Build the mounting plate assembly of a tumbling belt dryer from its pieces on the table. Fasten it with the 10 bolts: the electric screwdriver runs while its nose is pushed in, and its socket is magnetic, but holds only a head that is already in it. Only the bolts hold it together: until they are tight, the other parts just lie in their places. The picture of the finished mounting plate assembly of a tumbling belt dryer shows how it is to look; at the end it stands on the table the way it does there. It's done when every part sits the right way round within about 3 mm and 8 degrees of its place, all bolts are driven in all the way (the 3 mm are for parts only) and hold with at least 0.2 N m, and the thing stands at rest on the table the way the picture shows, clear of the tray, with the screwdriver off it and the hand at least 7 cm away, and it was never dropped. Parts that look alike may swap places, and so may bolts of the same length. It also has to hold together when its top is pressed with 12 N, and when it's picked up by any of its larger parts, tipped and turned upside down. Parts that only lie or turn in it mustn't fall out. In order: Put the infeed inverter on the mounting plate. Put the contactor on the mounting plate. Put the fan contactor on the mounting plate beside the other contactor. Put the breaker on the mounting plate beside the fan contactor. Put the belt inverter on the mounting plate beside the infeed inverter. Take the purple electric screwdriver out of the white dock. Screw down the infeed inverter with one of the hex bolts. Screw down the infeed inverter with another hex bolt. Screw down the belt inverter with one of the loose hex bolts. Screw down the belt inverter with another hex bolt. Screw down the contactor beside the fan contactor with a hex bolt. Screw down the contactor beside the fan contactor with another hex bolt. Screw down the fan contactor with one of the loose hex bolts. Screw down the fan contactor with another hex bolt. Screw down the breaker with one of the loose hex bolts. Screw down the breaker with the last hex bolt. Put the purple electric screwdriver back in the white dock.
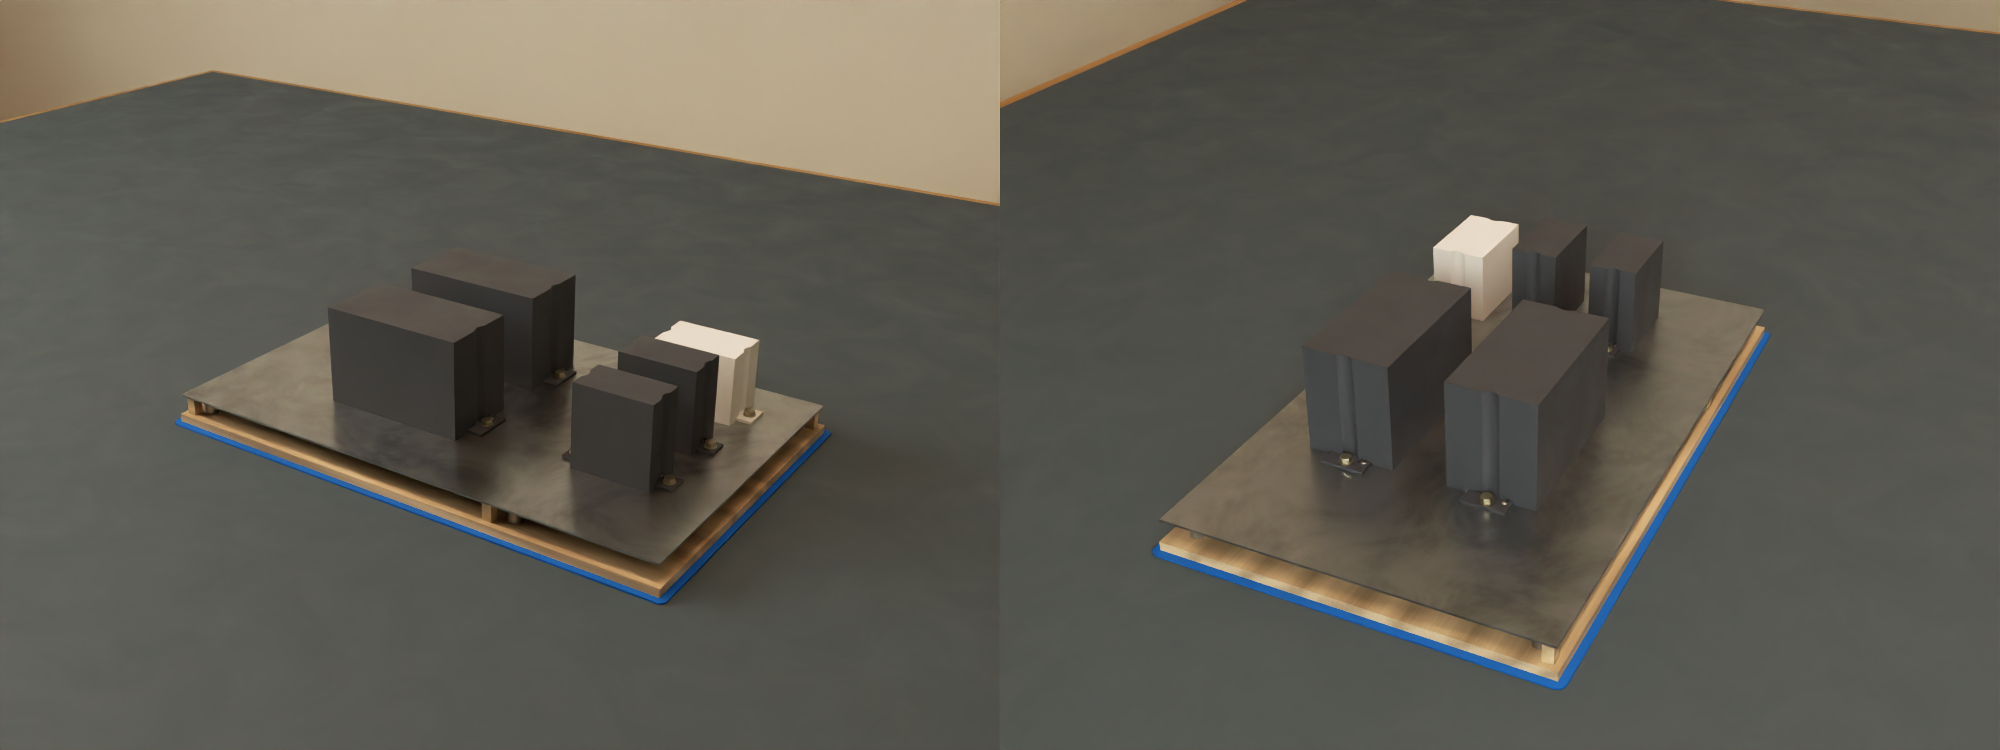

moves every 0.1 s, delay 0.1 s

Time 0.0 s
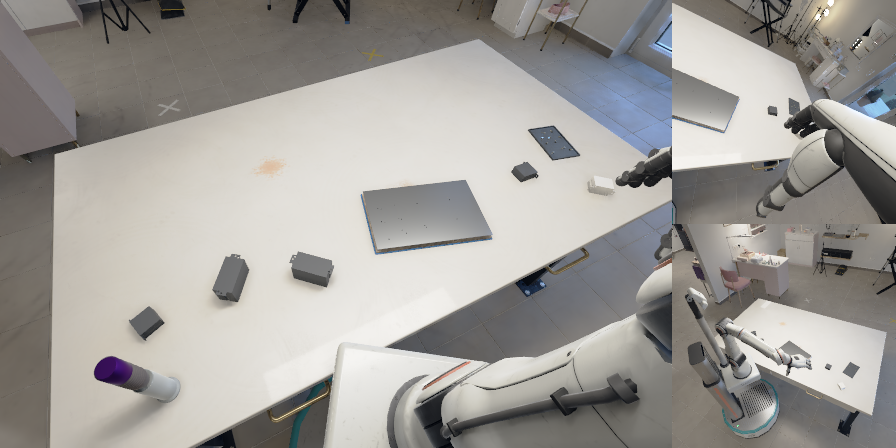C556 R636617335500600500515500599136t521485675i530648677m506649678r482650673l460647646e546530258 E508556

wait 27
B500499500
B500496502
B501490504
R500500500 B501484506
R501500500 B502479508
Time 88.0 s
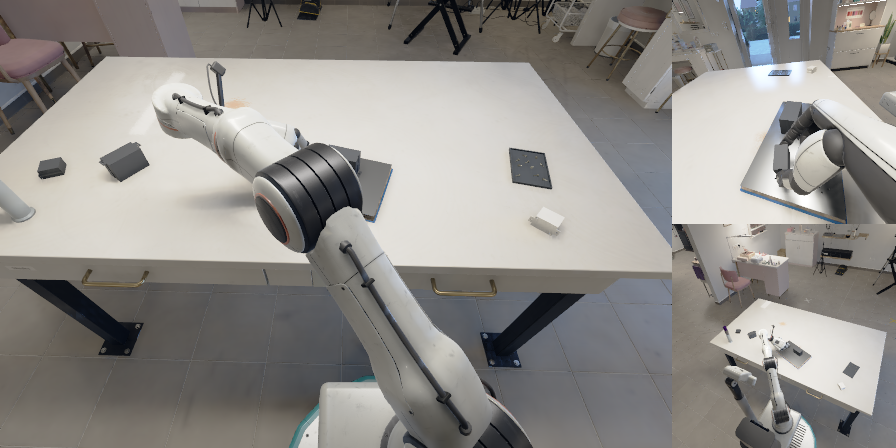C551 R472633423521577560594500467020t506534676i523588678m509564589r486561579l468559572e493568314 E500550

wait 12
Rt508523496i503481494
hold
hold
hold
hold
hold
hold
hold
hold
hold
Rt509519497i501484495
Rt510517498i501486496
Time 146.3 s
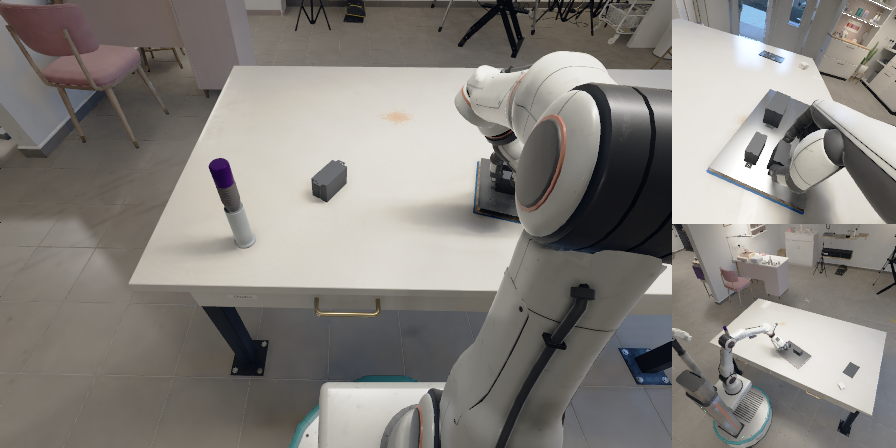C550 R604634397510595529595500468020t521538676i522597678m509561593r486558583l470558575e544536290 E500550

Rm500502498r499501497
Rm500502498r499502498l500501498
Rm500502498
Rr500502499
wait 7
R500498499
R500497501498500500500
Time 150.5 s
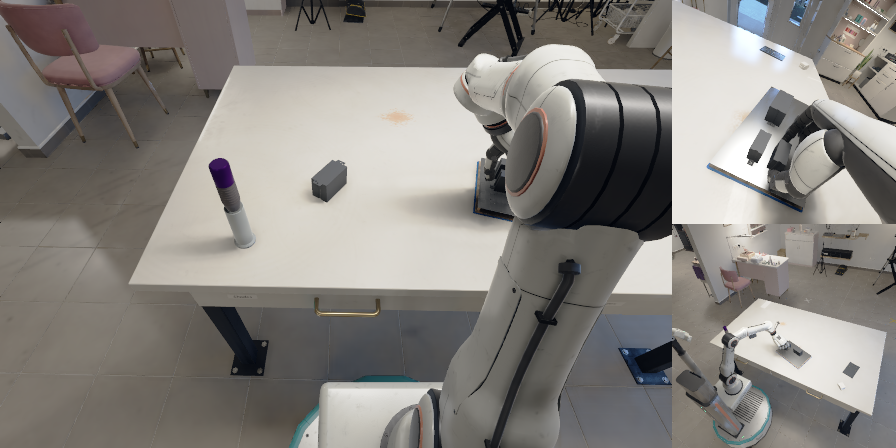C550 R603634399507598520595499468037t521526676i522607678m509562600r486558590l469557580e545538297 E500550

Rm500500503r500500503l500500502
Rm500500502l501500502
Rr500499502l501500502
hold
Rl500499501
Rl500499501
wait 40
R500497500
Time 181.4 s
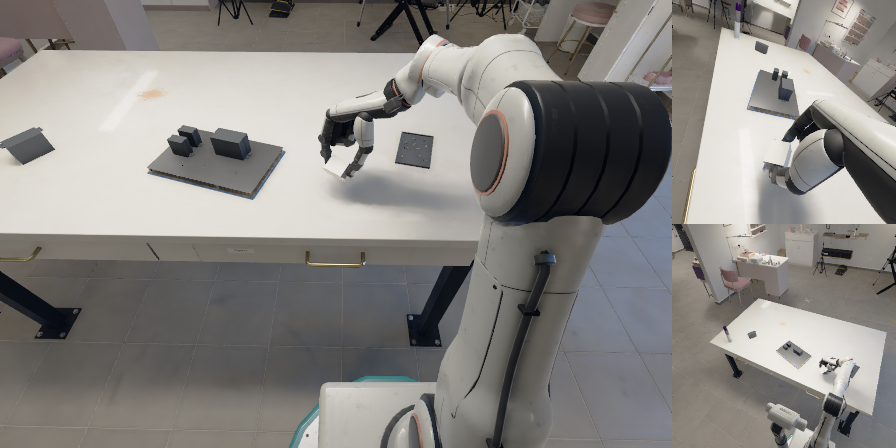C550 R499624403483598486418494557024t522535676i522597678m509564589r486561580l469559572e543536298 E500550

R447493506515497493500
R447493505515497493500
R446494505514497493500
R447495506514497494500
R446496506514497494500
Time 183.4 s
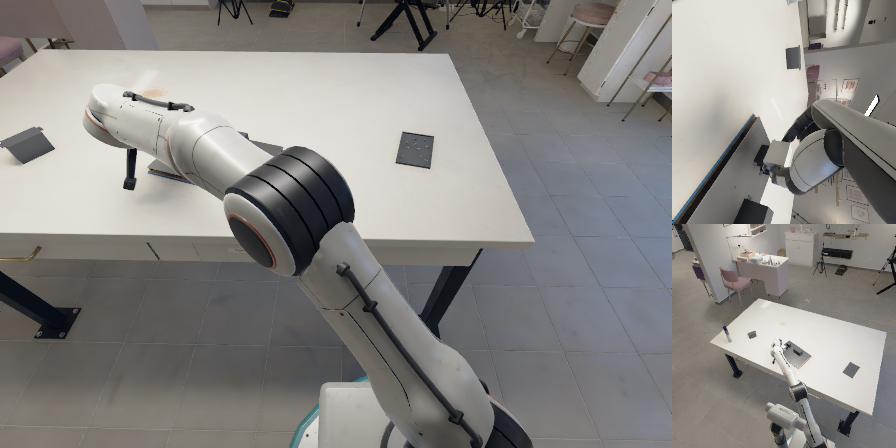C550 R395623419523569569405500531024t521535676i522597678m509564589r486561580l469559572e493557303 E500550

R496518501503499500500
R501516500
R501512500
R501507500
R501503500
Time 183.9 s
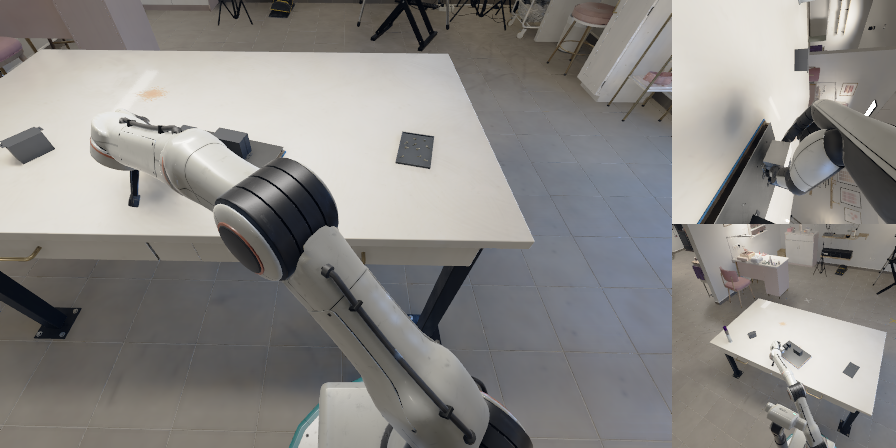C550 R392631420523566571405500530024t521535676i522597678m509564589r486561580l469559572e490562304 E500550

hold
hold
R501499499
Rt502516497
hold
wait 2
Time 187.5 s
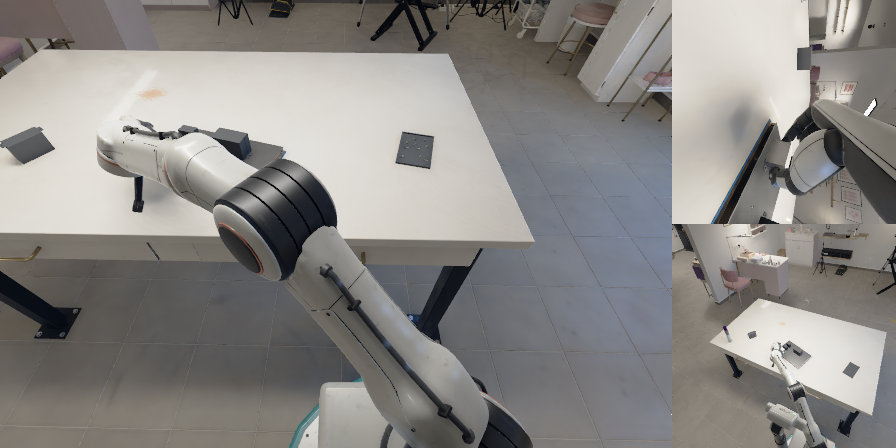C550 R393635420523566571405500531028t521532676i521600678m509564589r486561580l469559572e489563305 E500550

Rt501493500m500497510r500498505l501497508
Rm500499512r500496506l501498505
Rm500500509r500499507l501498508
Rm500501506r500499506l501499506
Rr500500506
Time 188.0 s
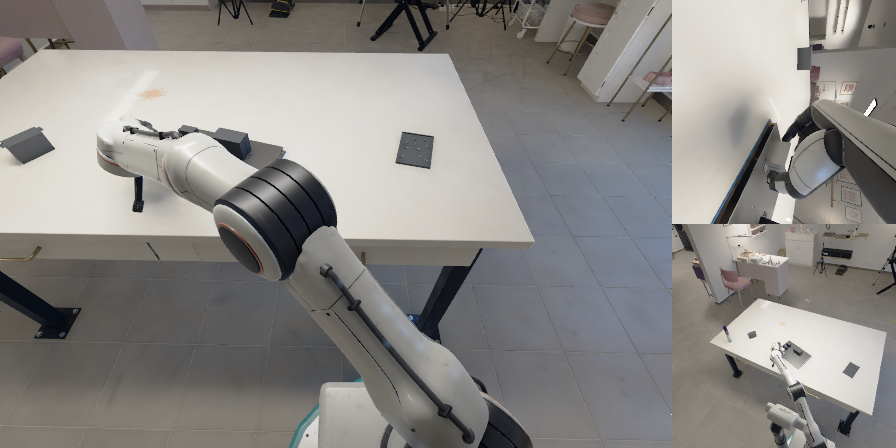C550 R393635420523566571405500531038t522525676i521608678m509562603r486557589l470556581e489563305 E500550

hold
Rm500500501r500500502l500500501
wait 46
R501495500
R501489500
R501479499
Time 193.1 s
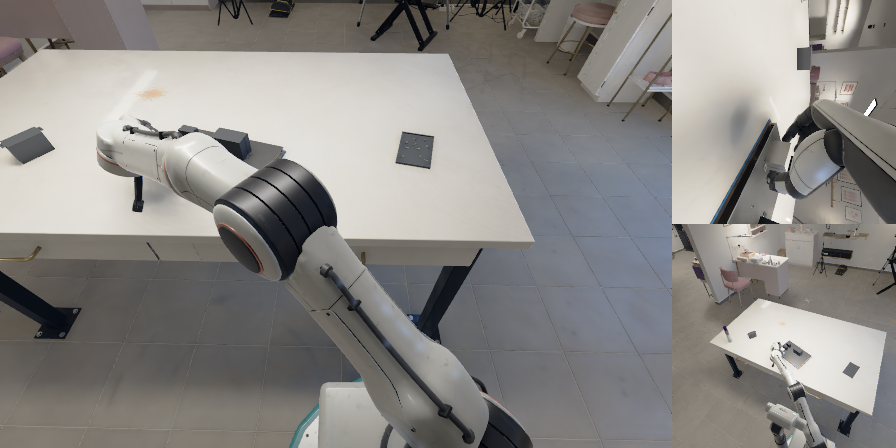C550 R393634420523566571405500531039t522525676i521609678m509562605r486557593l470556584e489563305 E500550

R501470499
R501462499
R501456499
R501454498
R501452499
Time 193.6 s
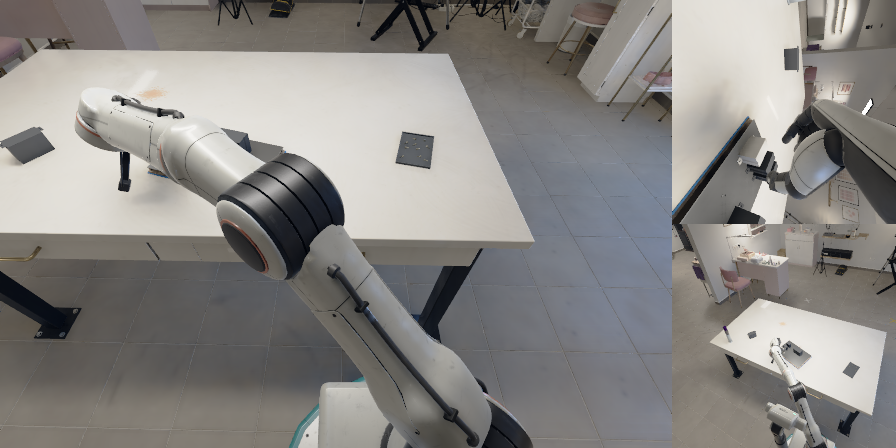C550 R393618420523566571405499531039t522525676i521609678m509562605r486557593l470556584e491560303 E500550

R501454499
R501455500
R501457500
R501462500
R501471499
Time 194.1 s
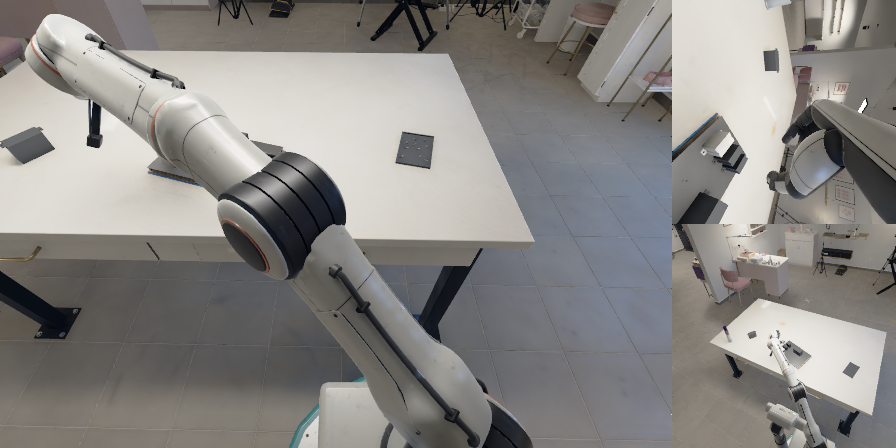C550 R393594420523566571405500531039t522525676i521609678m509562605r486557593l470556584e491560303 E500550

R501480499
R501490499
R501495499
hold
hold
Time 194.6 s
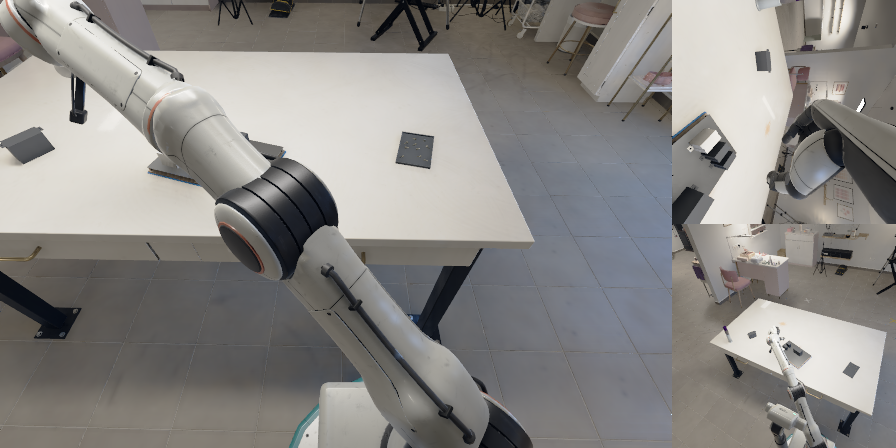C550 R393585420523566571405500531039t522525676i521609678m509562605r486557593l470556584e489562305 E500550

hold
hold
B500501500
B500504500
B501508500
B502512500
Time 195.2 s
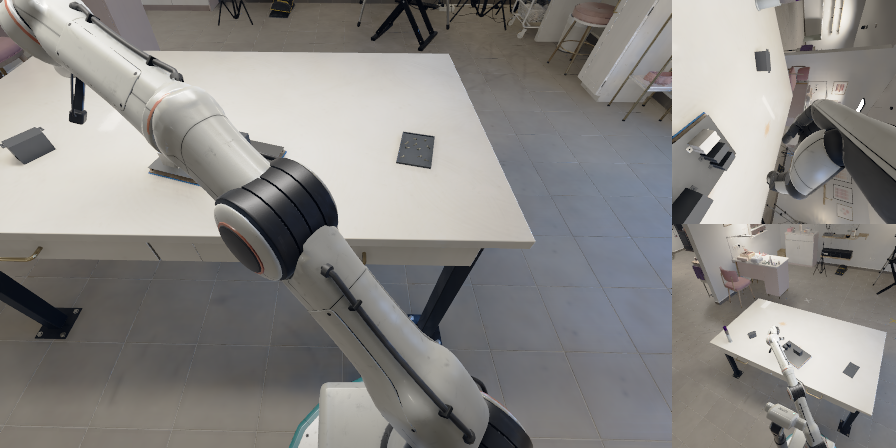C550 R392585420523566571405499531039t522525676i521609678m509562605r486557593l470556584e489562305 E500550

B502516500
R501499499 B502519500
B502522500
B503526500
B503530500
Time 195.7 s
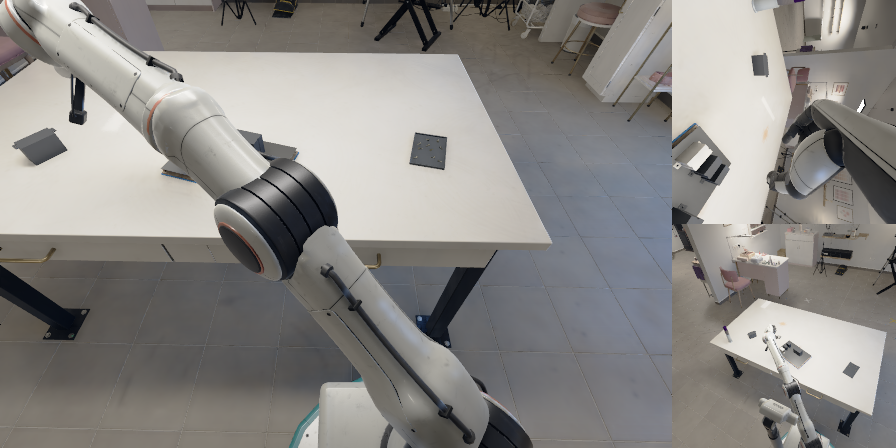C550 R390585426524566571405499533039t522525676i521609678m509562605r486557593l470556584e485563309 E500550

B504533500
B504537500
B504540500
B505543500
B505546500
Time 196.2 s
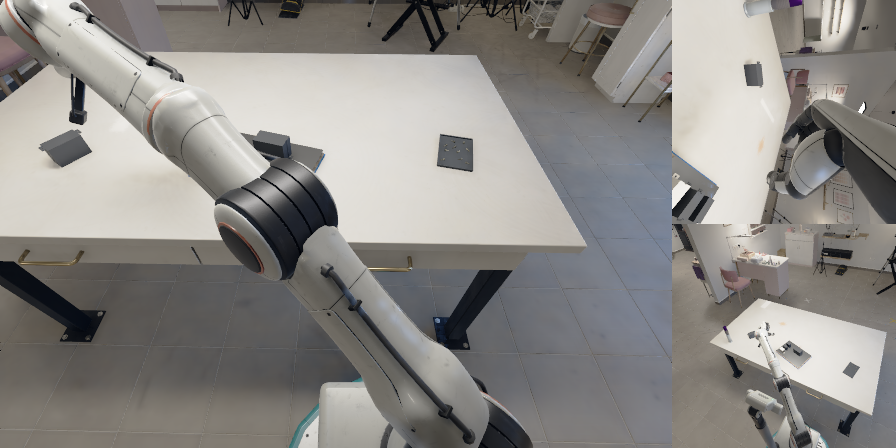C550 R388580424524566571405500532039t522525676i521609678m509562605r486557593l470556584e486558307 E500550

B506549500
B506553500
B506554500
B506557500
B506559500
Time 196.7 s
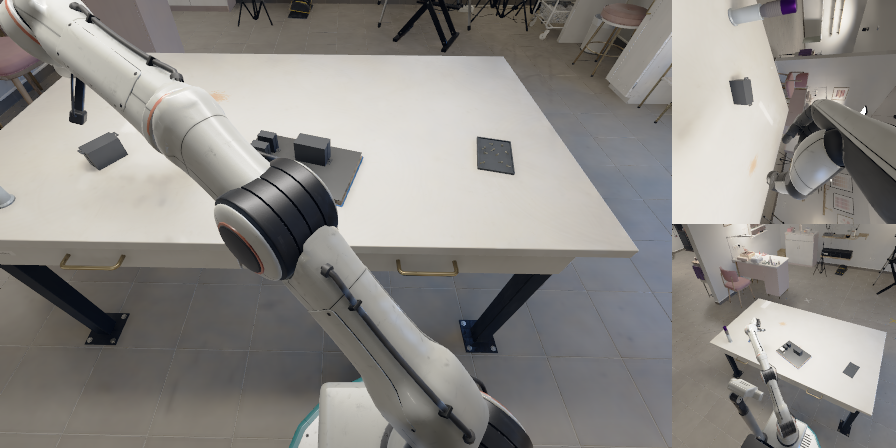C551 R383586420523566571405499531039t522525676i521609678m509562605r486557593l470556584e480564305 E500550

B507561500
B507563500
B508567500
B508567500
B508570500
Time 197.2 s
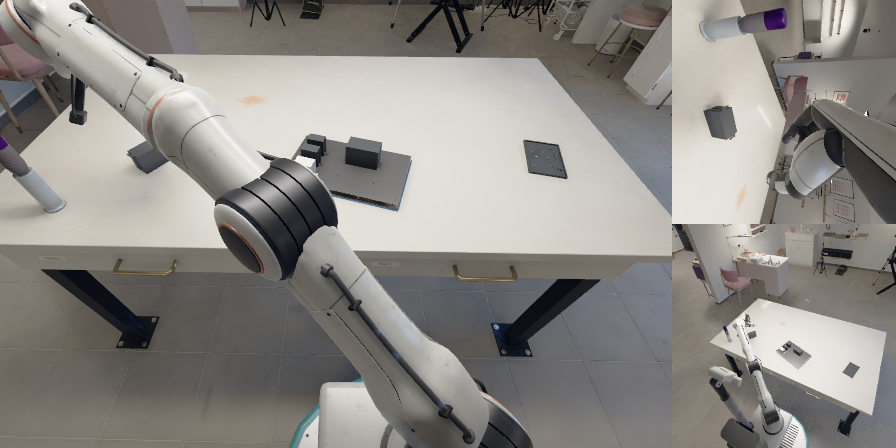C550 R384585423524566571406499533039t522525676i521609678m509562605r486557593l470556584e479562306 E500550

B507571500
B508571500
B508573500
B508575500
B508575500
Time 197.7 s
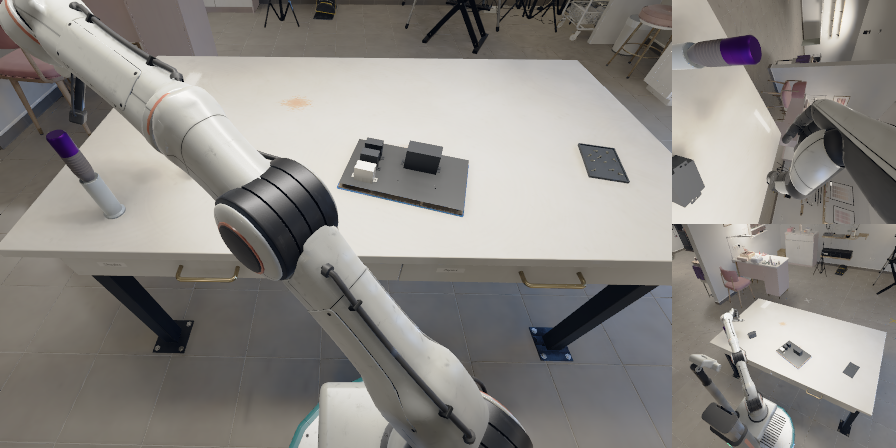C550 R380587420523566571405499531039t522525676i521609678m509562605r486557593l470556584e481564303 E500550

B509575500
B509576499
B508576500
B508576500
B509576500
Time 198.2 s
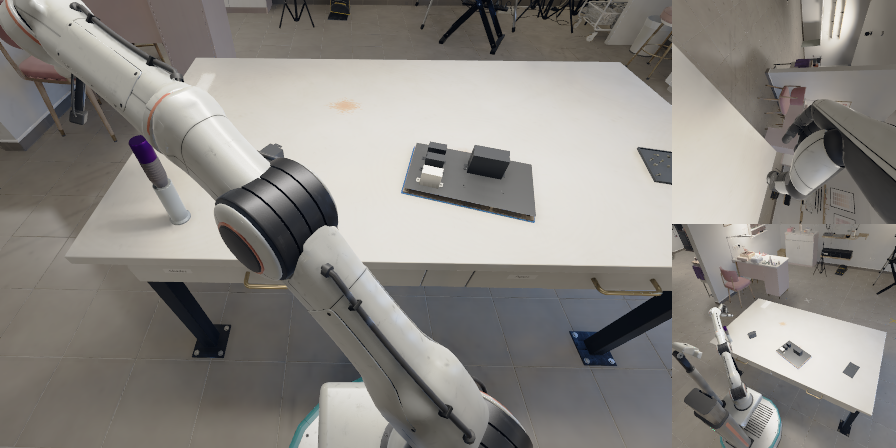C550 R386585425524566571405499532039t522525676i521609678m509562605r486557593l470556584e485563308 E500550

B509576500
B508574500
B508575500
B508573500
B508573500
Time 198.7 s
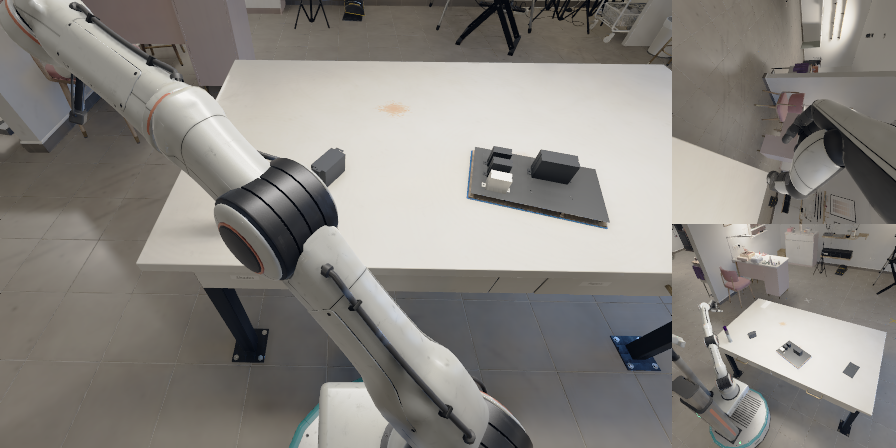C550 R386585422524566571405500532039t522525676i521609678m509562605r486557593l470556584e486562305 E500550

B508571500
B508570500
B508569500
B507566500
B507564500
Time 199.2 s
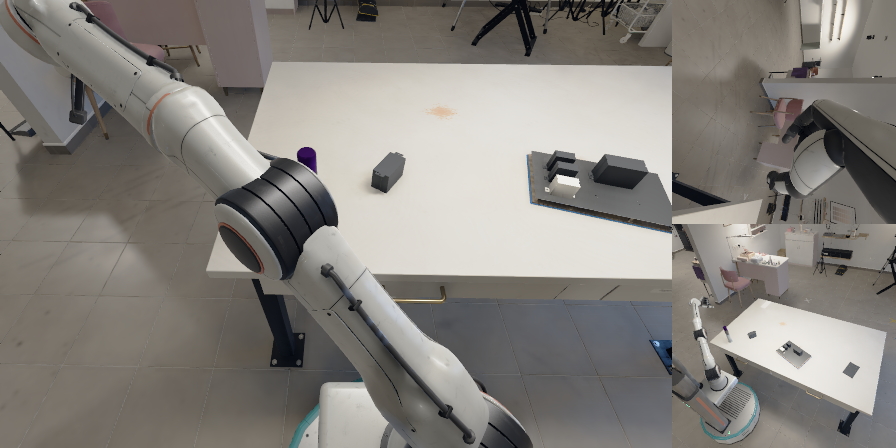C550 R389584422524566571405500533039t522525676i521609678m509562605r486557593l470556584e488562304 E500550

B507562500
B507560500
B506558500
B506556500
B506553500
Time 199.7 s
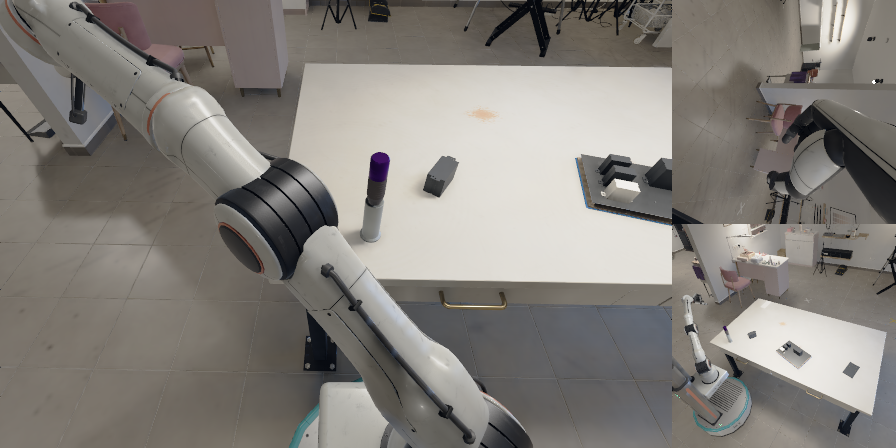C550 R386589422524566571406499533039t522525676i521609678m509562605r486557593l470556584e481566305 E500550

B506549500
B505545500
B505543500
B504540500
B504537500
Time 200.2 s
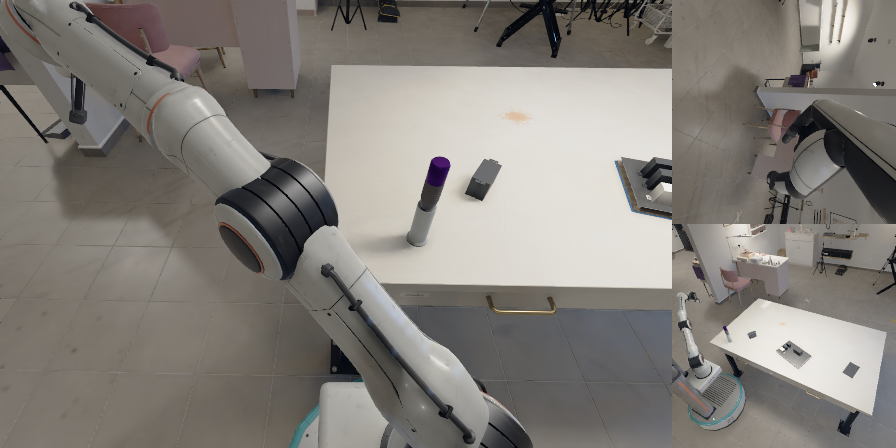C550 R391583423524566571405500532039t522525676i521609678m509562605r486557593l470556584e489560306 E500550

B504534500
B503530500
B503527500
B502523500
B502520500
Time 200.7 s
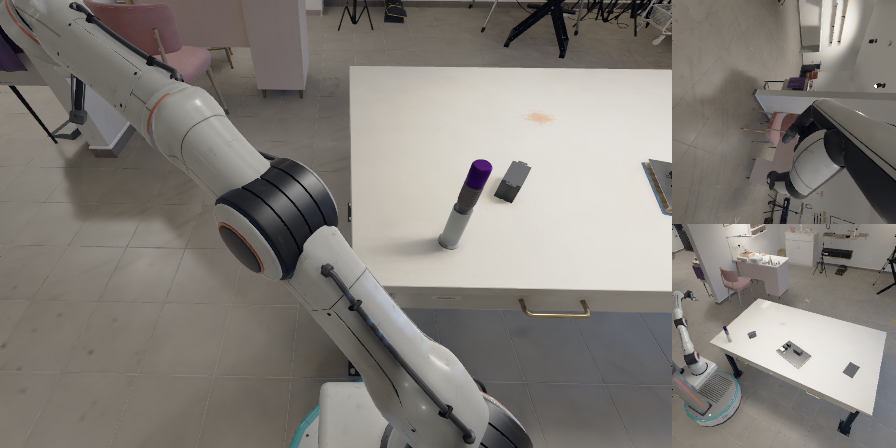C550 R388584424525566571406499533039t522525676i521609678m509562605r486557593l470556584e482561306 E500550

B502515500
B502512500
B501509500
hold
hold
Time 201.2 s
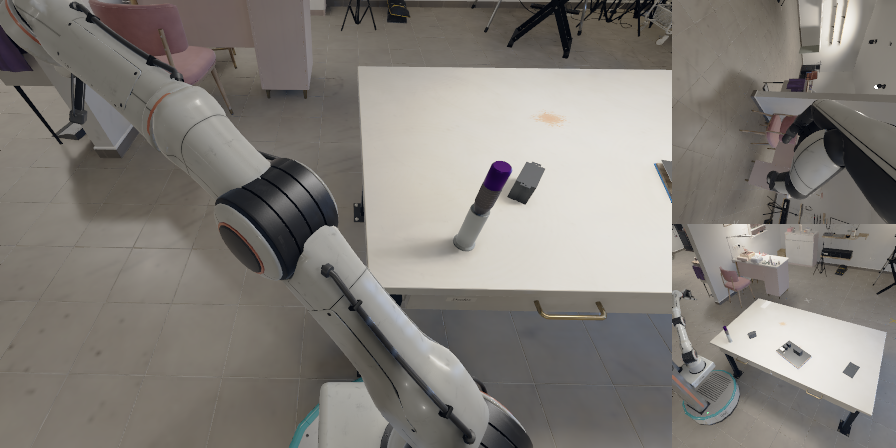C550 R393587426524566571405500532039t522525676i521609678m509562605r486557593l470556584e489564309 E500550

hold
hold
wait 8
Rt500499501i500501501m500500501
Rt500491502i502511502m499501513
Rt500478502i506522502m498517545
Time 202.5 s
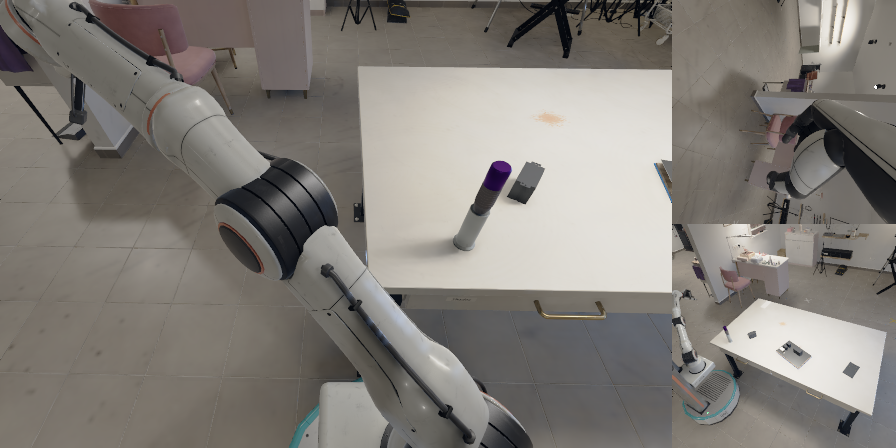C550 R393586426524566571405500532043t521522677i522612679m509562609r486557593l470556584e489564309 E500550

Rt500469500i507533499m498547565
Rt500472498i508524498m501575554
Rt500480496i507515497m502567527
Ri505507498m502538504
Rt500496499m501518500
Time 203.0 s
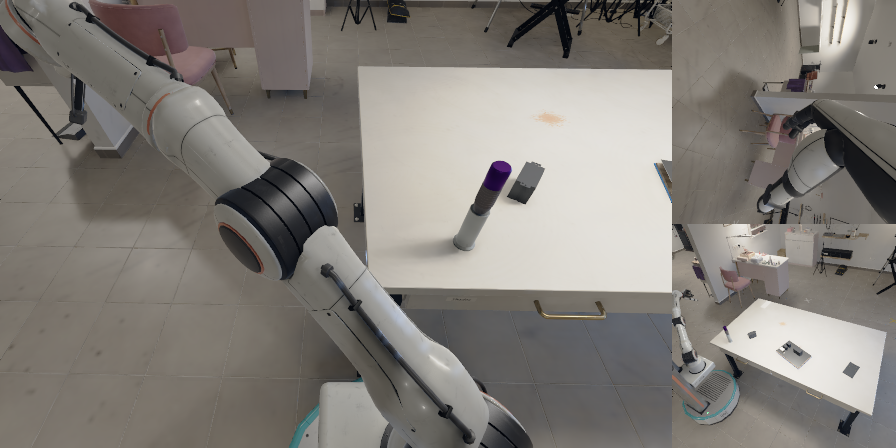C550 R393586426524566571405500532133t521487676i532645678m509638678r486557593l470556584e489564309 E500550

hold
hold
Rm500501500
R502499499
R506499498500501500500
R513500498500503500500i500499500m500499500
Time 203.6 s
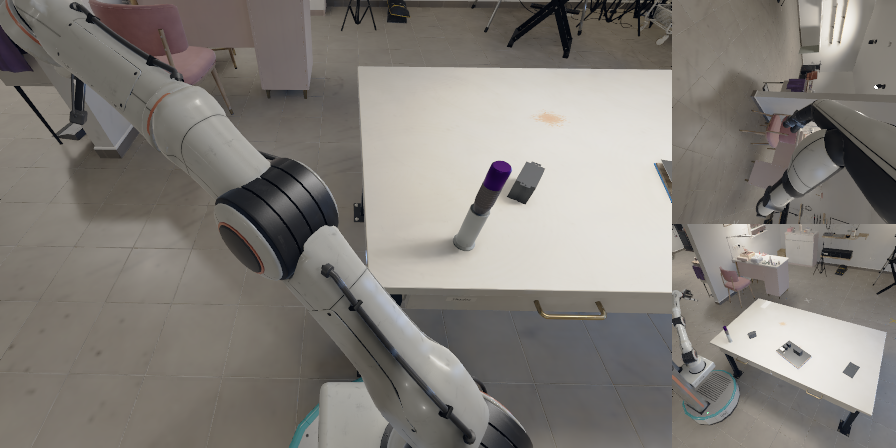C550 R394587426524566571405500532136t521484675i534649677m509649678r486557593l470556584e489564309 E500550

R524502497501506500500
R534505497501508500500t500501500m500498500
R544506496501511500500
R551507496500513499500t500502501i500498501m500498500
R554509495500513499500i500499501
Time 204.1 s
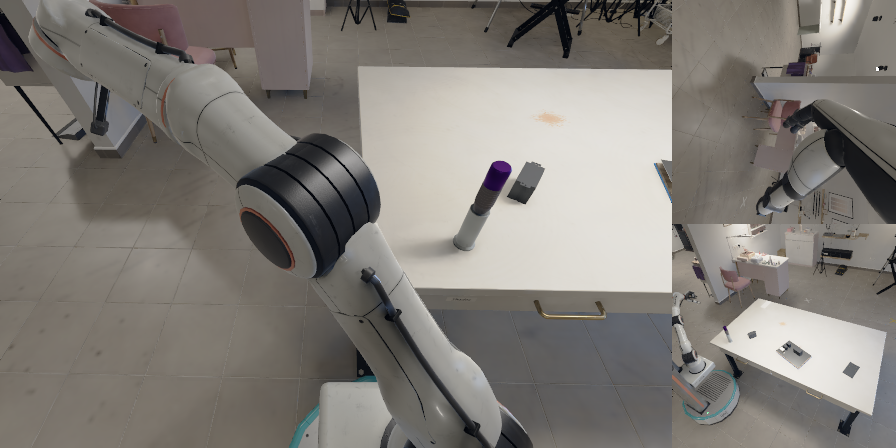C550 R411590425534565568411498545136t521486675i534648677m509648678r486557593l470556584e498552303 E500550

R554509496500514499500t500502501i500498501m500498500
R554509496500514499500m500499500
R554509497500514498500t500503501
R555509497500514498500t500501500m500499500
R554509496500514498500t500501500
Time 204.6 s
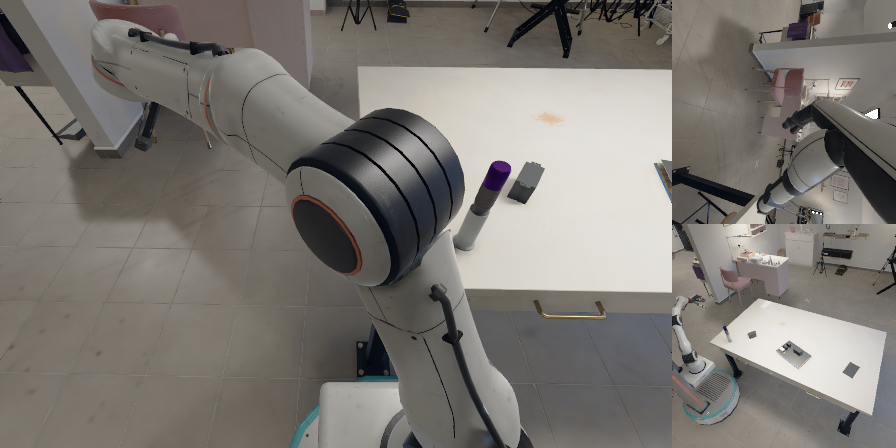C550 R440595423549565558424498565136t521488676i534645678m509646678r486557593l470556584e510542296 E500550

R553509496500514498500t500505502i500498501m500497501r500500499l500500499
R553508497500515498500t500512503i500494502m500494501r500500496l500500496
R553509497500515498500t500520504i500490503m500490501l501500496
R554509497500514499500t500520503i499490502m500490500r500500496l501501496
R555509498500514499500t501525502i499488502m500488500r500500496l501501496
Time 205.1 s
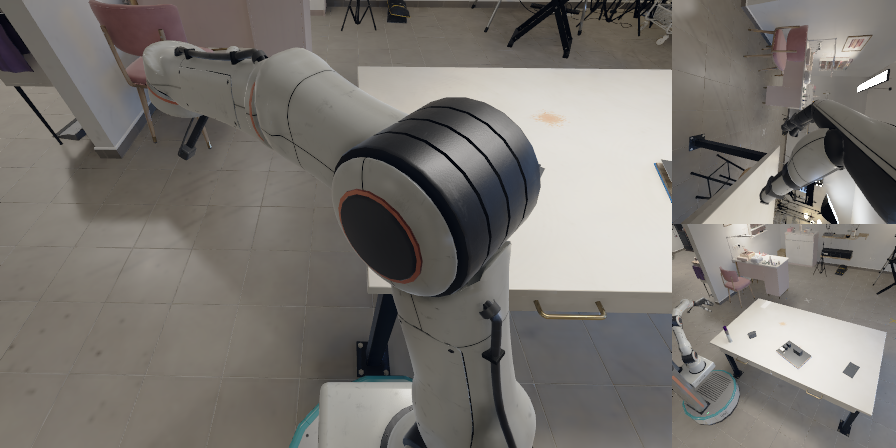C550 R472601420564564543445499583106t521508680i533635681m509636679r486557589l470556580e520537290 E500550

R555509498500514498500t500513500i500493500m500493500r500500496
R554510498500514498500t500478496i501509497m500509499r499501505l500499506
R555508497500514498500i501511496m500511499r499502506l500499507
R556508498500515498500t500477496r499501505
R555509498500514498500t500492498i500503499m500501500r500499503
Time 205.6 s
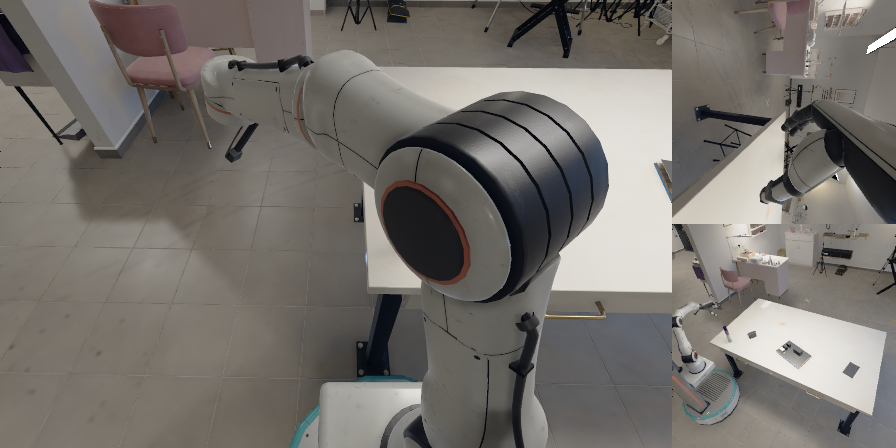C550 R499606418573562528465499594121t521496678i534638678m509639678r486558592l470556584e525535289 E500550

R554509498500514498500t500499499i500501500r500499501
R556509498500514499500i500498500
R555509498500513499500t500505501i500495501m500497500r500500499l500500499
R554509497500514498500t500511502i500493501m500494500r500500496l500500496
R554509497500514498500t500501500i500500501m500499500r500500499l501500500
